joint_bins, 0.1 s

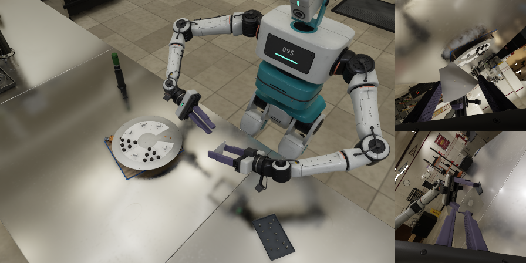R joints 74 56 -97 91 -5 46 -44, 495 -81 178, 11 98 -18, 41 -21 -89, 20. L joints 65 40 -81 82 -36 42 73, 538 1 145, 10 -94 -33, 92 -4 39, 82. Torso joints 326. Base. Camera 1085 381 1025, -49 -44 -76, -68 73 1

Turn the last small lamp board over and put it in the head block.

127 128 128 128 128 128 128 39 117 124 139 123 137 136 111 152 128 128 128 128
